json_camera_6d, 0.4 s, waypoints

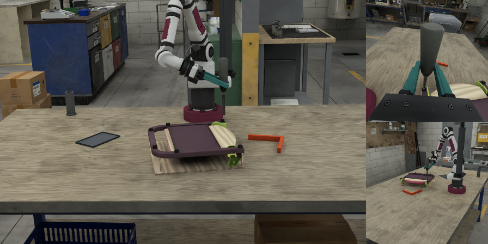R 156 -140 1866, 92 39 7, -5 29 -95, 34. Camera 635, -3 -96 -29
{"arm": {"position": [0.156, -0.140, 1.866], "rotation": [0.390, -0.874, -0.290, -0.054, 0.293, -0.955], "gripper": 0.034}}

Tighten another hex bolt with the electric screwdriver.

{"arm": {"position": [0.154, -0.135, 1.867], "rotation": [0.389, -0.874, -0.290, -0.054, 0.293, -0.955], "gripper": 0.000}}
